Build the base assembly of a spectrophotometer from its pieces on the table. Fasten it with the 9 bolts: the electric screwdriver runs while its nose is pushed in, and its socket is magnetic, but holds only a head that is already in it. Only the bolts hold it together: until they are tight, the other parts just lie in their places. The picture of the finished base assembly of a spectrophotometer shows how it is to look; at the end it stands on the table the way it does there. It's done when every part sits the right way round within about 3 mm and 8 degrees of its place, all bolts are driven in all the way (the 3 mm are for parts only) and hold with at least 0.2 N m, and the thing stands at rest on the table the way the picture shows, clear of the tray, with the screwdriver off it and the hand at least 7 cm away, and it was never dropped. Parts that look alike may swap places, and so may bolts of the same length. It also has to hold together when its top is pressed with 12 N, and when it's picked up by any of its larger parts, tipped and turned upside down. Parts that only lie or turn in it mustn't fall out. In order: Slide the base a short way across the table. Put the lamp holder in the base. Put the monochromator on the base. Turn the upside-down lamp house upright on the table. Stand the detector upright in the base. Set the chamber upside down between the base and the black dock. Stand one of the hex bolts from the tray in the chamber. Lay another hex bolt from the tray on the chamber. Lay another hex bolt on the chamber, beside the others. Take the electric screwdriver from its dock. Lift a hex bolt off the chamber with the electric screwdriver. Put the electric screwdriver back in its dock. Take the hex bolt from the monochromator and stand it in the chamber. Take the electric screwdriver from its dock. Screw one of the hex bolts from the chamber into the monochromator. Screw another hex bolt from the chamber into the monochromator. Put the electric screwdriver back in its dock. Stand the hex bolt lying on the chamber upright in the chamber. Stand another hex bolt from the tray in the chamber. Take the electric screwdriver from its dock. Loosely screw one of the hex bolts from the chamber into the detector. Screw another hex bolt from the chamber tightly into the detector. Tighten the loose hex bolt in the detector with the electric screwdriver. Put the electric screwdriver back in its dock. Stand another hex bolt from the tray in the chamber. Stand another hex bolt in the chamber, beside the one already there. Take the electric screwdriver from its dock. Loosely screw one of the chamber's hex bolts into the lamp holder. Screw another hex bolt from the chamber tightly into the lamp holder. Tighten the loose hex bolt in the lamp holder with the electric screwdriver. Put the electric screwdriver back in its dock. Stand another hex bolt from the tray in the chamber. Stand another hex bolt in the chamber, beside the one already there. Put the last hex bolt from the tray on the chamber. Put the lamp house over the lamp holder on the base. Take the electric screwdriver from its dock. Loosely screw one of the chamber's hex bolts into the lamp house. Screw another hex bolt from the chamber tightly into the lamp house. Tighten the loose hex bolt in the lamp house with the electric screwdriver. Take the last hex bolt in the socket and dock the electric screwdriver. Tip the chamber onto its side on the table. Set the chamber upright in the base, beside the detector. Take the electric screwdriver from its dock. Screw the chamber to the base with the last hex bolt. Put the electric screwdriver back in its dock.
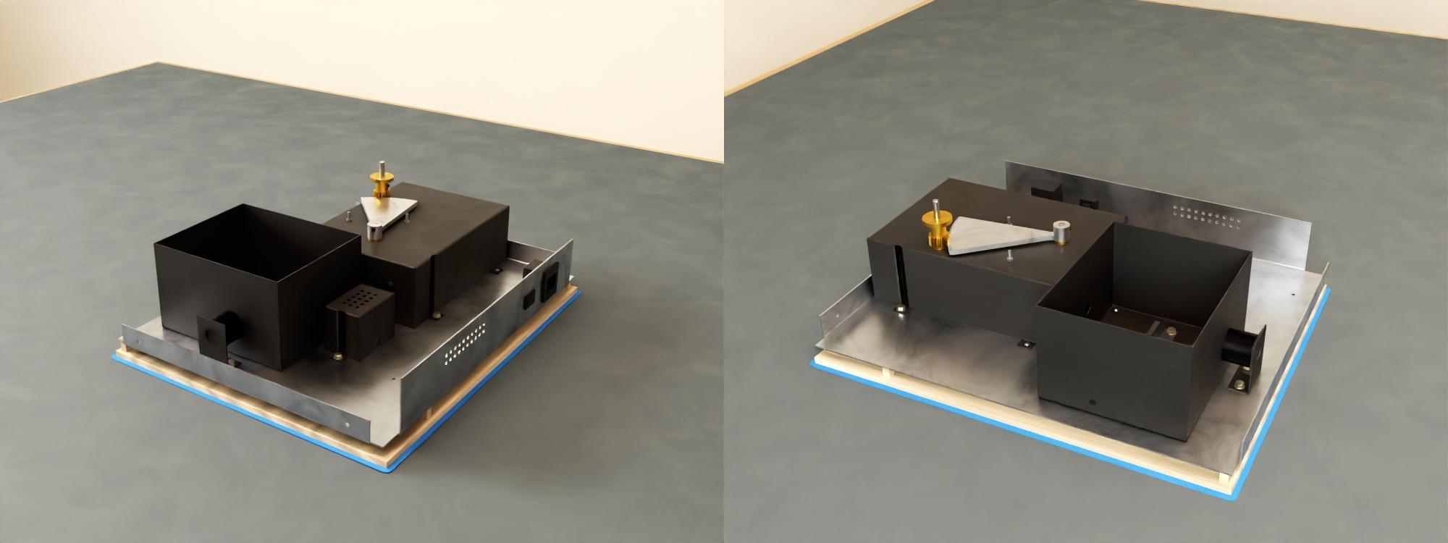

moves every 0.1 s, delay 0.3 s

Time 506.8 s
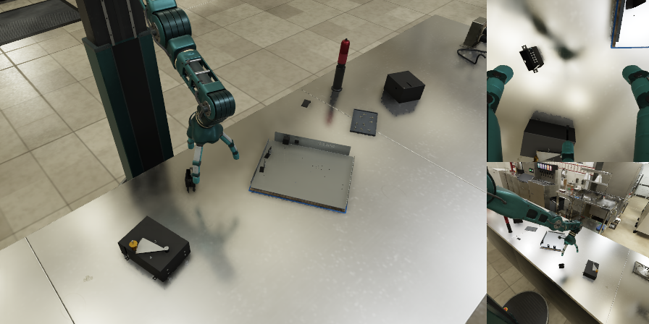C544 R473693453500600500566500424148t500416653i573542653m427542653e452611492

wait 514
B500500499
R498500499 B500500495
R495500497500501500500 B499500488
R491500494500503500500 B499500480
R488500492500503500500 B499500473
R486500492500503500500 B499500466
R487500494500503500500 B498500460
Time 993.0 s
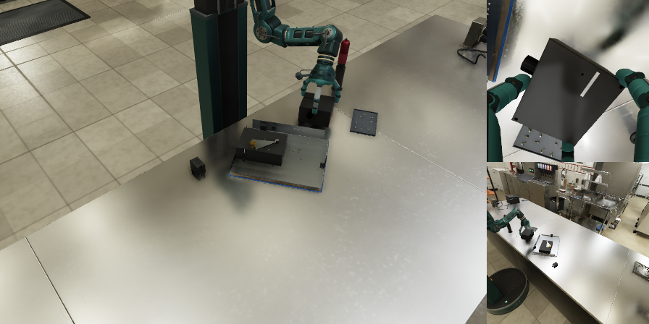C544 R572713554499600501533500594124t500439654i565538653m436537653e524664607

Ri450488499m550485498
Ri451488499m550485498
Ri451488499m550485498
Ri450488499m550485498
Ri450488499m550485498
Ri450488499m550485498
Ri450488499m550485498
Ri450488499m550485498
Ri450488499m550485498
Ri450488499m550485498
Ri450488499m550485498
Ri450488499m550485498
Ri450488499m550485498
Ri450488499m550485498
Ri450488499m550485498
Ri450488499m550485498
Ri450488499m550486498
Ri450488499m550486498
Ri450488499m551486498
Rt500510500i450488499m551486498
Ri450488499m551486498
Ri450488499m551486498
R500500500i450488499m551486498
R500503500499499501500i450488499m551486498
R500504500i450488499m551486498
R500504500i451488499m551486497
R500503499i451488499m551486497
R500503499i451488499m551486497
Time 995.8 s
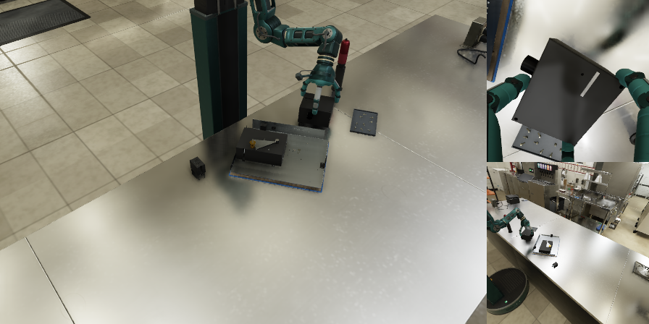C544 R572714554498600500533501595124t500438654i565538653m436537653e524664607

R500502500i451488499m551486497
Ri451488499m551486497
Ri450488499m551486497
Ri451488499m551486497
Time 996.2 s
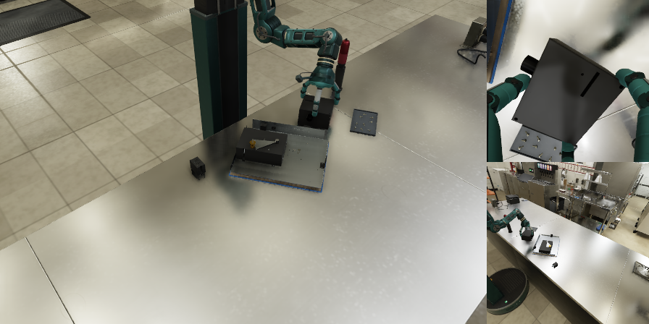C544 R572716553498600500532501595124t500438654i565538653m436537653e524664607

Ri451488499m551486497
R499500500t500508500i459487501m542485500
Rt500503500i485496503m515495503
Rt500499500i501500500m499500500
R500500500t500499500i501501500
Rt500498500i501501500m499501500
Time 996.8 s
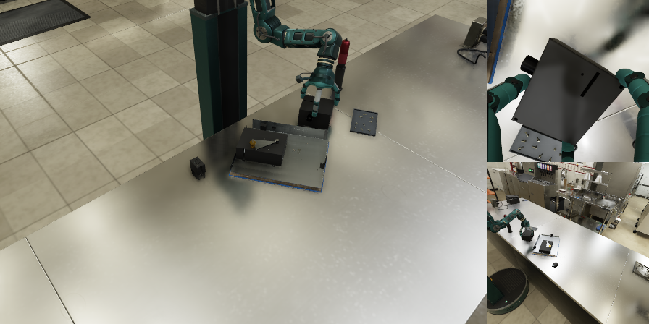C544 R572716554499600500532501595124t500438654i565538653m436537653e524664607

Rt500497500i501501500
Rt500493501i503502501m496502501
Rt500488500i504502500m495503500
Rt500488499
Rt500492498m500500499
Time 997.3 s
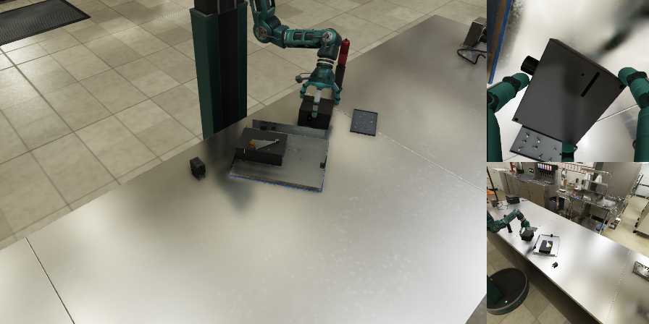C544 R572716554498600500533501595133t500434655i569540653m432539653e524664607

Rt500493498i501501499m500500499
Rt500493499m498501499
hold
Rm498501500
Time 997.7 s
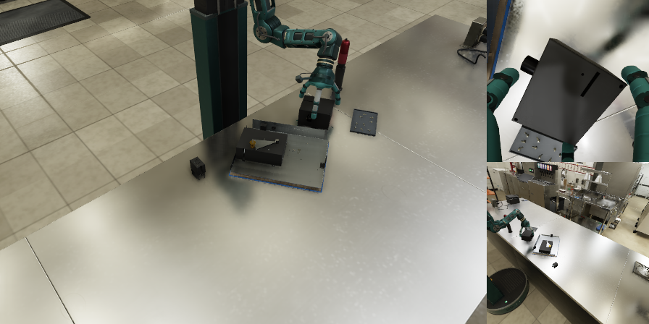C544 R572716554498600500533501595145t500422653i572542653m430541653e524664607

hold
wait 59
R500498500
R500494500
R500489500
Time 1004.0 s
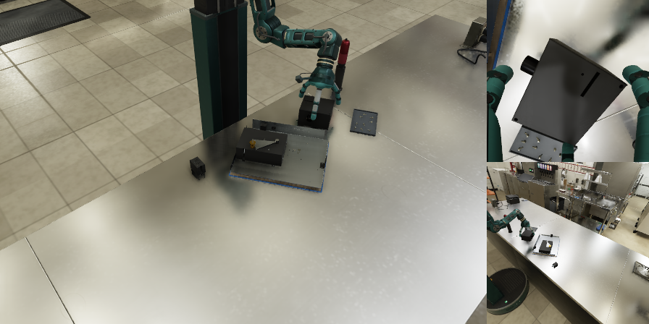C544 R572716554498600500533501595148t500416653i573542652m427542652e524664607

R500484500
R500481500
R500481500
R500487500
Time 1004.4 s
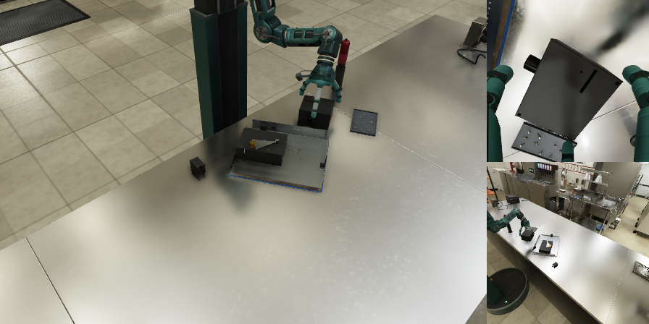C544 R572711554498600500533501595148t500416653i573542652m427542652e524664607

R500494500
hold
hold
hold
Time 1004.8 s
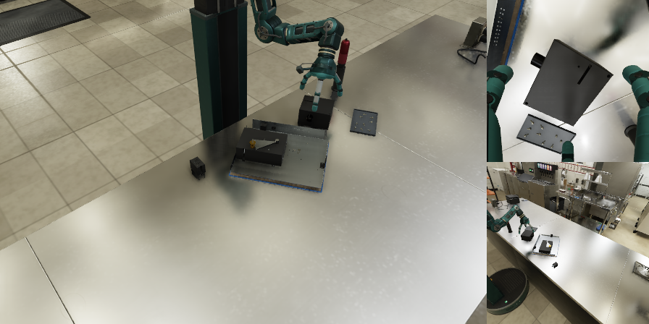C544 R572706554498600500533501595148t500416653i573542652m427542652e525664606

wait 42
Rt500501500i499499500m501499500
R504499499500504498500t500502500i498499501m502499501
R509497497500509495500t500510502i487493504m513493504
R516495494501515491500t500518504i476486505m524486505
R522494493501521487500t500527504i465480504m535480504
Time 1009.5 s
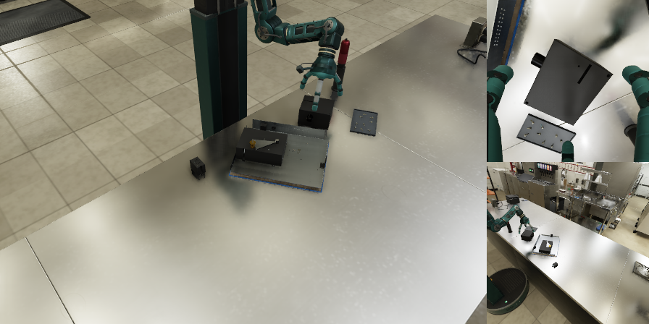C544 R572706553500600500535500594148t500417653i572541653m428542653e526664606

R527493492501525485500t500522502i471483501m529483501
R529492491502527484500t500521499i474485496m526485496
R530491491502528483500t500512497i487492495m513493495
R529492492502528483500t500525491i478487487m522487487
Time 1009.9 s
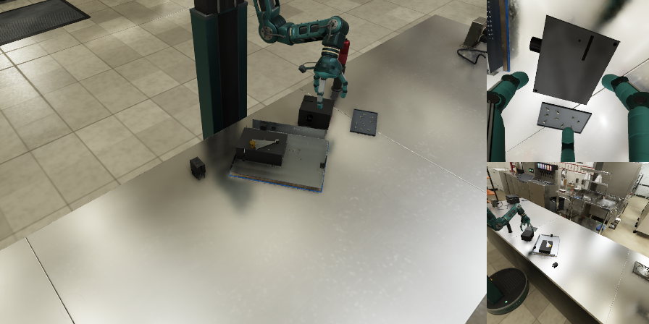C544 R582703551517599498559491580084t500443657i541523658m459524658e530662602

R529493492502528483500i486492490m514492490
R528494492502529484500t500499497i513508499m487507499
R526496493503529484500t500494495i513508496m487507496
R524498494504529485500t500502491i503502490m497502490
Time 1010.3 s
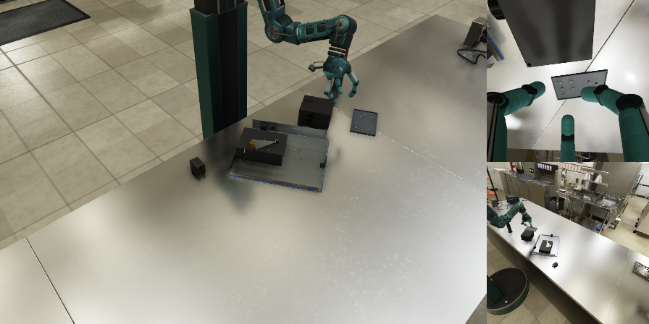C544 R595700546538592488582472549030t500468650i517510647m483510647e536660598

R521501496505529486500t500508488i499499488m501499488
R517504498506530487500t500504493i503502497m497502497
R513506499507530488500t500498497i504502497m496502497
R510506500509530490500t500503498i497498499m503498499
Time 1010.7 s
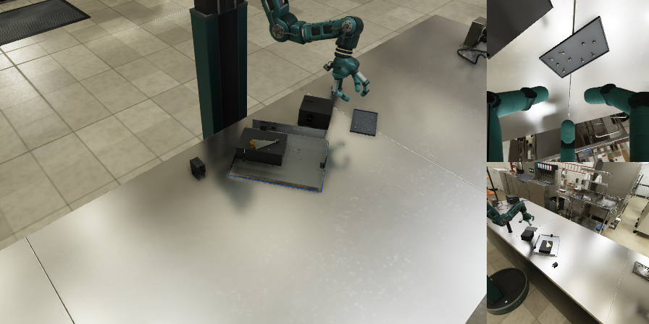C544 R606699543549583473587451509041t500469641i524514639m476514639e540658596

R508506501510531492500t500506498i491495498m509495498
R507506501510531493500t500509498i491495499m509495499
R506505501511530494500t500508499i490494499m510494499
R505505502512530496500t500505500i495497500m505497500
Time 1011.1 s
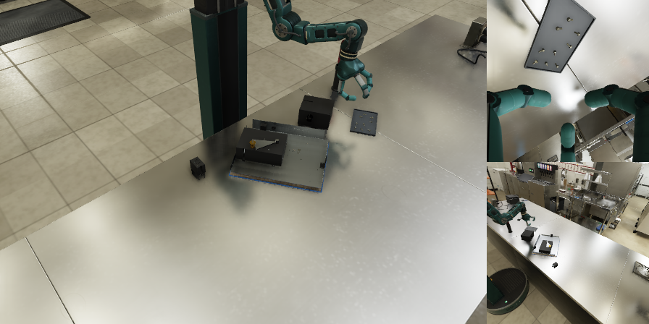C544 R611701543546579460573440465039t500472637i524514637m476514637e542656595

R504503502513530497500t500503500i496497500m504497500
R504503503513530498500t500502500
R503502502514530498500t500503500
R503502502514530498500t500501500
